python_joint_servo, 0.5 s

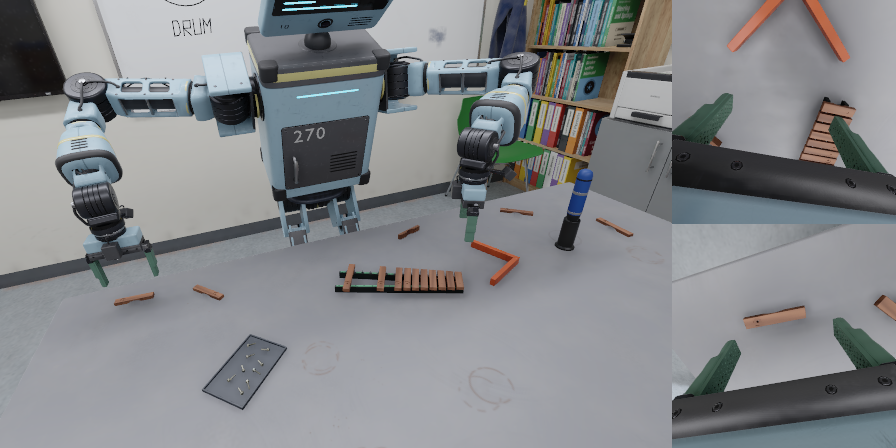R joints 73 105 -86 111 87 -55 10, 257 -578 78, -1 0 -100, 4 100 0, 106. L joints 117 50 -114 111 86 -70 121, 451 250 122, 0 -1 -100, 87 -50 0, 110. Torso joints 448. Base. Camera 1098 -285 585, -84 25 -49, 32 95 -7
right.servo_j([1.273, 1.840, -1.503, 1.942, 1.518, -0.965, 0.166])
right.gripper.move(0.106)
left.servo_j([2.045, 0.873, -1.986, 1.941, 1.505, -1.225, 2.111])
left.gripper.move(0.110)
torso.move(0.448)
base.move(0.000, 0.000, 0.000)

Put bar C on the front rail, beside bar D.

right.servo_j([1.246, 1.809, -1.546, 1.873, 1.528, -0.896, 0.148])
